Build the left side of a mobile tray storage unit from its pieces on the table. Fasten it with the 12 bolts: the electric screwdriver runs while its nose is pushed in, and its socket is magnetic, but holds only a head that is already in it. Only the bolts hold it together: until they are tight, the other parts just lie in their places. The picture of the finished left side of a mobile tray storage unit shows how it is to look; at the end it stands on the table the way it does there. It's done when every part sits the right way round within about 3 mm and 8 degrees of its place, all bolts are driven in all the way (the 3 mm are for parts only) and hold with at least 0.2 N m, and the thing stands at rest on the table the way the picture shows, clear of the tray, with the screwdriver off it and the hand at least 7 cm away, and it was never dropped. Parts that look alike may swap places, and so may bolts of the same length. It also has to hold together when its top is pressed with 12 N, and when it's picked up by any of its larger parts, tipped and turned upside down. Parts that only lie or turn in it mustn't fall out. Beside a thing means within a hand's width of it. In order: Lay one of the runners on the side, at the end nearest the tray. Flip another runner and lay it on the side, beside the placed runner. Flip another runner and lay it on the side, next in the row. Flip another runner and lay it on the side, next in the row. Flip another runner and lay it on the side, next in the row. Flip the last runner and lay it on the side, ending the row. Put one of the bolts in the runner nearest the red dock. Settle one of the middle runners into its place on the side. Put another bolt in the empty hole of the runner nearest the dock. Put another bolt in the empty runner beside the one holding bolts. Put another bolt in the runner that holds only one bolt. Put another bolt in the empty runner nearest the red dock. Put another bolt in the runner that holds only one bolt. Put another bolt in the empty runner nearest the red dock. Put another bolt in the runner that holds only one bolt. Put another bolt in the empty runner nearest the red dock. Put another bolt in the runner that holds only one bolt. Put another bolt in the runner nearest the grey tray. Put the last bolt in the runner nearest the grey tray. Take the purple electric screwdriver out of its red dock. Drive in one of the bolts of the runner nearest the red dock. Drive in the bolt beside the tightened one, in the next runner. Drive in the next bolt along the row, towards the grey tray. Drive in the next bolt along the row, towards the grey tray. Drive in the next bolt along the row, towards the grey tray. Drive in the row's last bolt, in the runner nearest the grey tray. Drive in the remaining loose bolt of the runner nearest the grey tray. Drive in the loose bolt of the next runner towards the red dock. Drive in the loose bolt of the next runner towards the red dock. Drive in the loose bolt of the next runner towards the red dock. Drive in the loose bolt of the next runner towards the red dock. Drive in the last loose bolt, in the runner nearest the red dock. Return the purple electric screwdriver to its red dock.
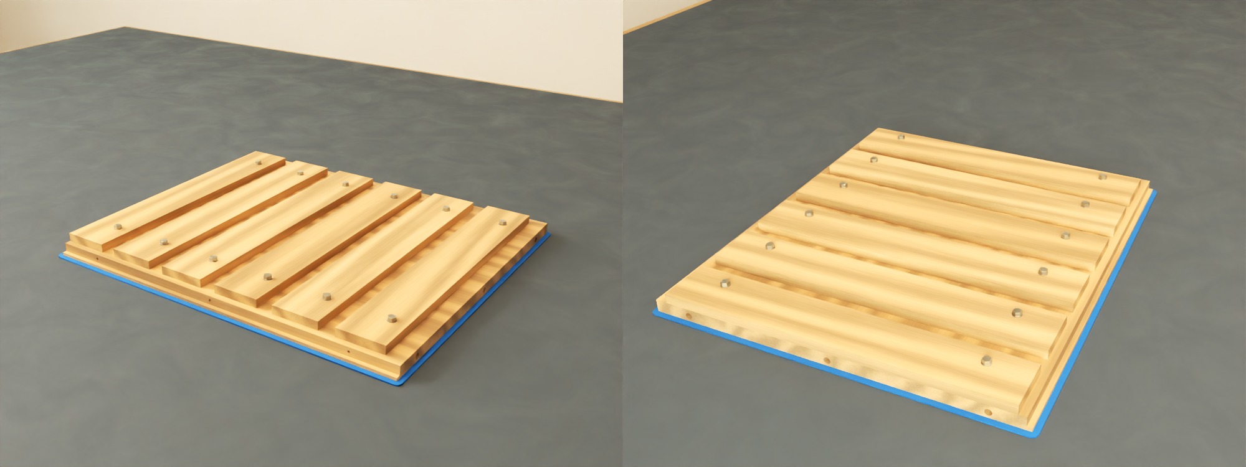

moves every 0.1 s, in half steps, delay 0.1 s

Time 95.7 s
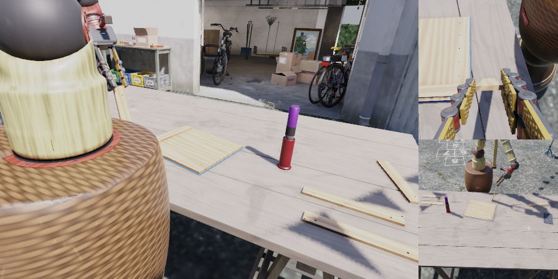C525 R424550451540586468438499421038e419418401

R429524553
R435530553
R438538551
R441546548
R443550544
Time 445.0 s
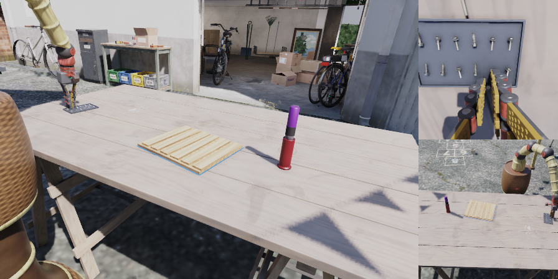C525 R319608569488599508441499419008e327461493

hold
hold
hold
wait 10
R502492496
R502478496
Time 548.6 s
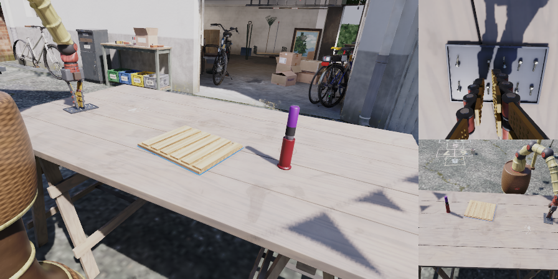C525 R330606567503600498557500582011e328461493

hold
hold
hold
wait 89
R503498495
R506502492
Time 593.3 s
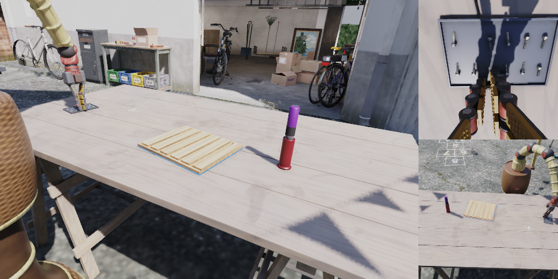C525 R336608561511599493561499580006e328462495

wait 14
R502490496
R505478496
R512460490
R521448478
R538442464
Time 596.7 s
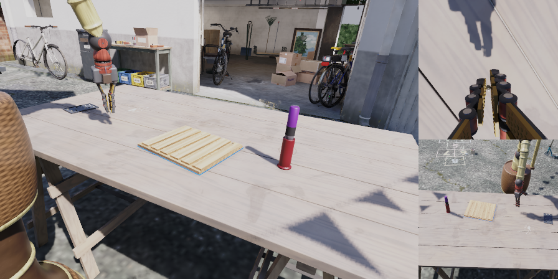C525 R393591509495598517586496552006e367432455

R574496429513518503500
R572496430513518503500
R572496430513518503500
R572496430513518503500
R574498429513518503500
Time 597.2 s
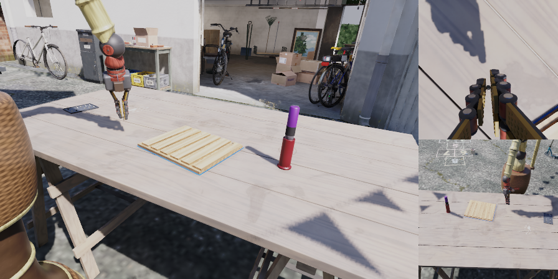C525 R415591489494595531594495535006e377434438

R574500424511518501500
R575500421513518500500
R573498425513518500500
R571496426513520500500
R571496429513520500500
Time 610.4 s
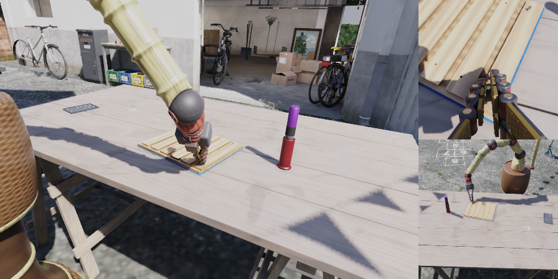C525 R495602427512577562599498483006e418469390

R499498498
R499498498
R499500498
R497500500
hold
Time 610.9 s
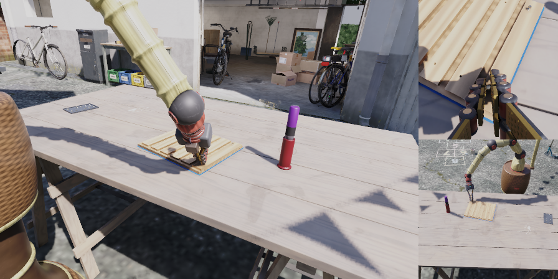C525 R496602427512577563599498483006e418470390

R499496498
hold
hold
hold
hold
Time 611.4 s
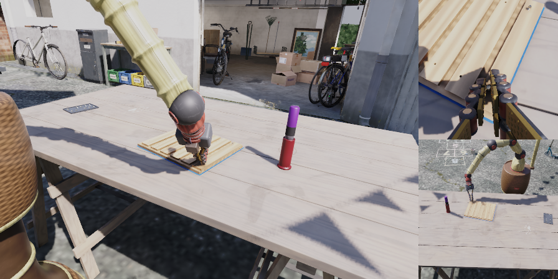C525 R496602427512577563599499483006e418470390

hold
hold
hold
hold
hold
hold
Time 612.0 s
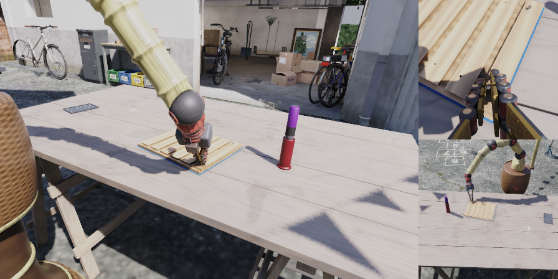C525 R496602427512577563599499483006e418470390

hold
hold
hold
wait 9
R499496498500500500515
R499496498500500500504
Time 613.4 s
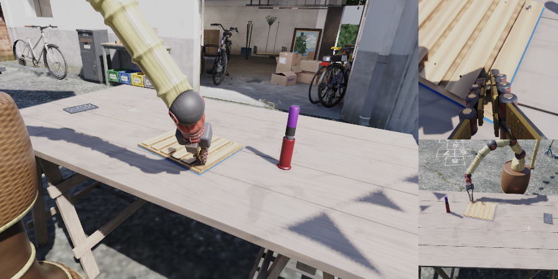C525 R496602427512577563599499483006e418470389

hold
hold
hold
hold
R496498501
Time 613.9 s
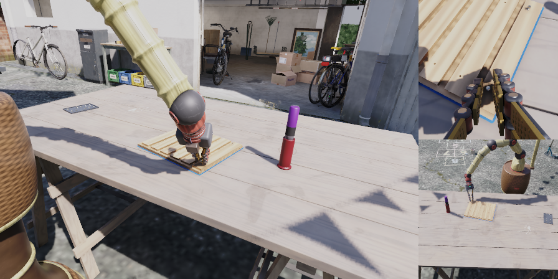C525 R496602426512577563599499483014e418470389

hold
hold
hold
hold
hold
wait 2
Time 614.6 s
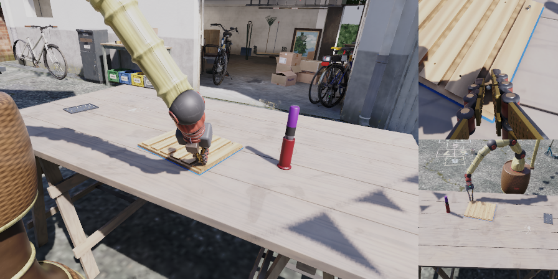C525 R496602426512577562599499483010e418470389

hold
hold
hold
hold
hold
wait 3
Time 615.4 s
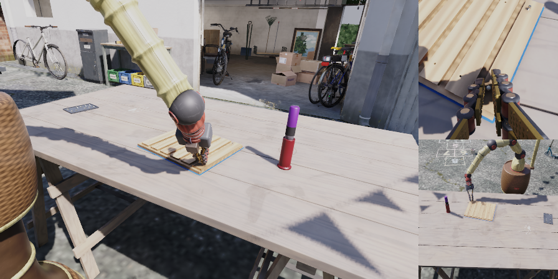C525 R496602426512577562599498483010e418470390

hold
hold
hold
hold
hold
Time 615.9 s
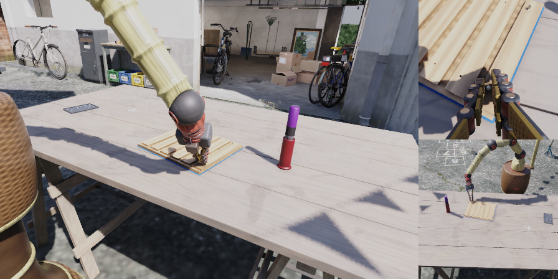C525 R496602426512577562599498483010e418470390

hold
hold
hold
hold
hold
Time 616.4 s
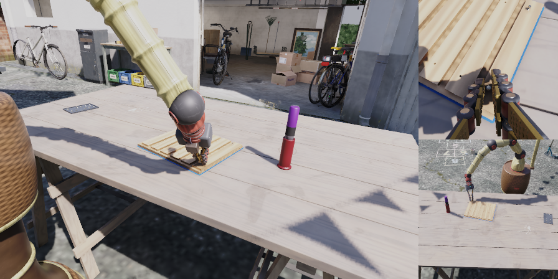C525 R496602426512577562599498483010e418470390

hold
hold
hold
hold
hold
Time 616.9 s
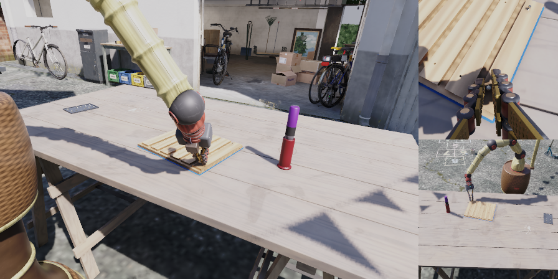C525 R496602426512577562599498483010e418470390

hold
hold
hold
hold
hold
hold
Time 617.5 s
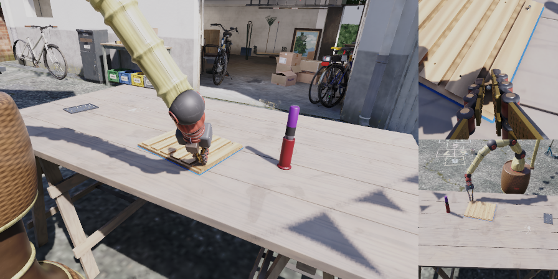C525 R496602426512577562599498483010e418470390

hold
hold
hold
hold
hold
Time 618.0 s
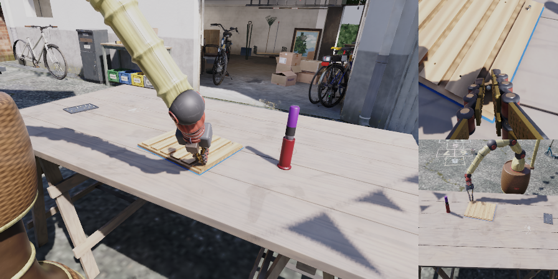C525 R496602426512577562599498483010e418470390

hold
hold
hold
hold
hold
hold
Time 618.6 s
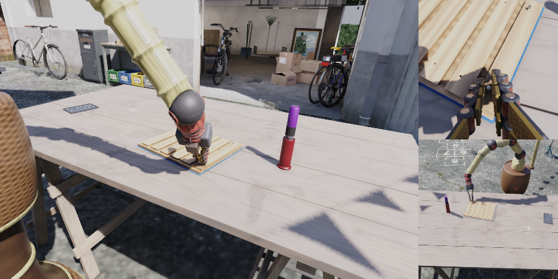C525 R496602426512577562599498483010e418470390

hold
hold
hold
hold
hold
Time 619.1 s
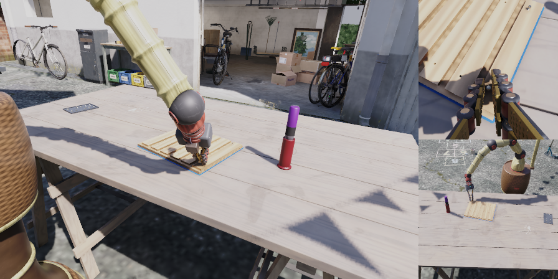C525 R496602426512577562599498483010e418470390

hold
hold
hold
hold
hold
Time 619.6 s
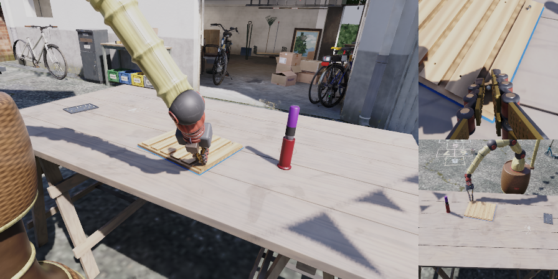C525 R496602426512577563599499483010e418470389

hold
hold
hold
hold
hold
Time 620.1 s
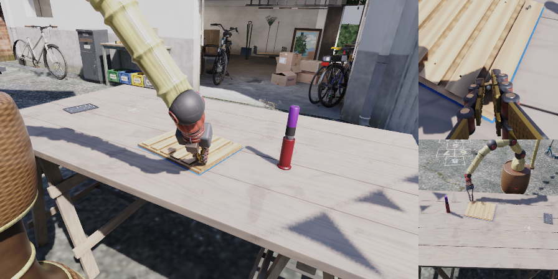C525 R496602426512577563599499483010e418470389

hold
hold
hold
hold
hold
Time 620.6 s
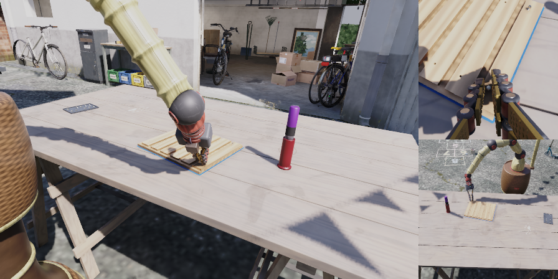C525 R496602426512577563599499483010e418470389

hold
hold
hold
hold
hold
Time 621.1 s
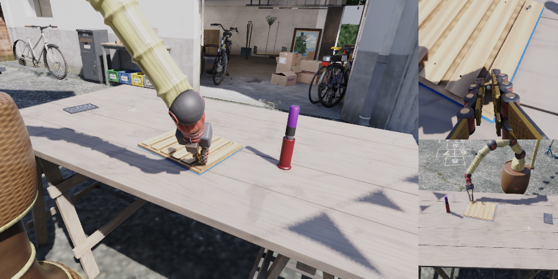C525 R496602426512577563599499483010e418470389

hold
hold
hold
hold
hold
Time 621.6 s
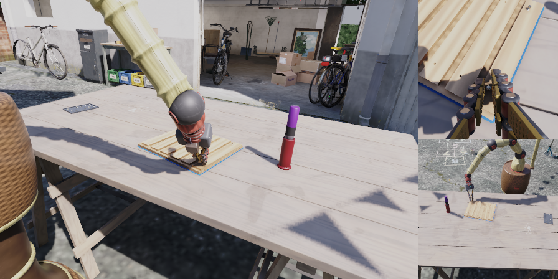C525 R496602426512577563599499483010e418470389

hold
hold
hold
hold
hold
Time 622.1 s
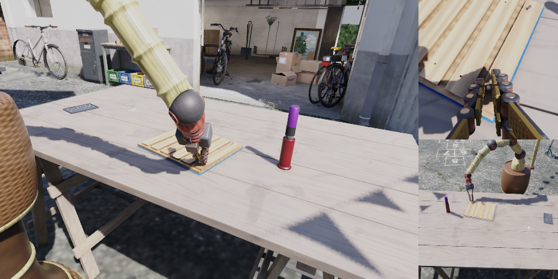C525 R496602426512577563599499483010e418470389

hold
hold
hold
hold
hold
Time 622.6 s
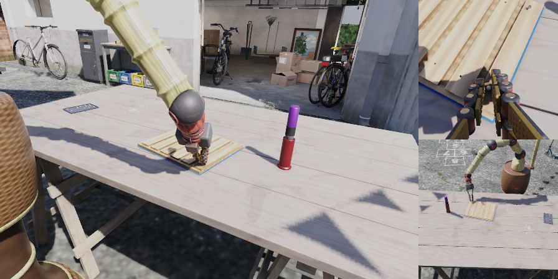C525 R496602426512577563599499483010e418470389

hold
hold
hold
hold
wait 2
R496492501
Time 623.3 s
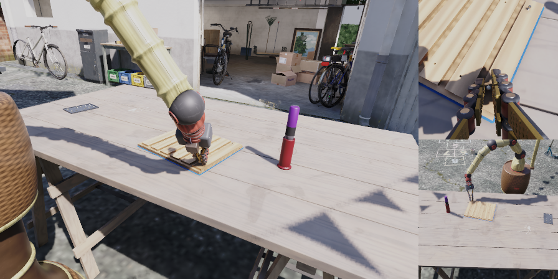C525 R496602426512577563599499483010e418470389

R493480504
R483466511
R465458526
R447460543497498500500
R432470556496494501500
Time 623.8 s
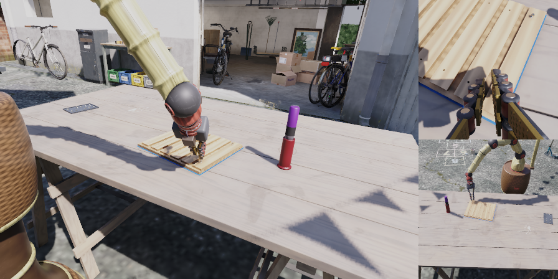C525 R492597429512577563599499483010e415464391

R425480564496490501500
R424488565493486501500
R424492565493484501500
R419496566493484501500
R418498567493484501500
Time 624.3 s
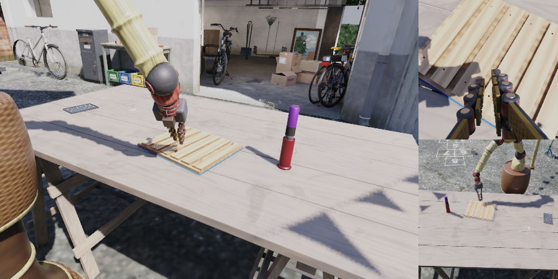C525 R473593446507581559600498492010e406453402

R418496567492484499500
R419498566492484499500
R422496566492484499500
R421496565493484501500
R421498562494484499500
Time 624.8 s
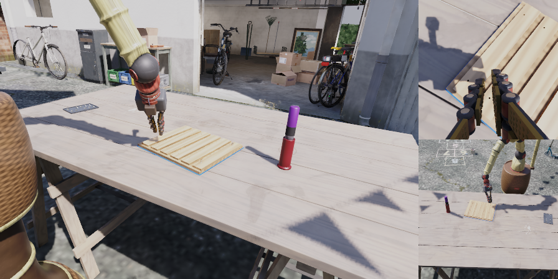C525 R452593464500585552600497506010e397446415

R420500563493484498500
R418500564493484498500
R418496567493486498500
R417494566492486499500
R417494566493484498500
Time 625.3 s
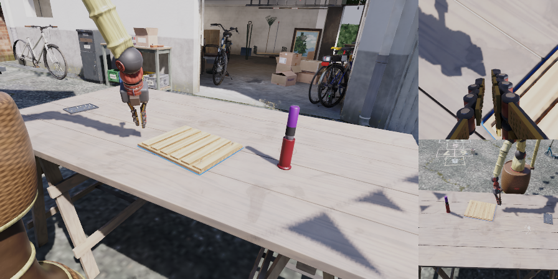C525 R431594482494589546598496520010e388442427

R414498565493484498500
R412500567493484498500
R415498567495484497500
R418498564495486497500
R420496563495486497500
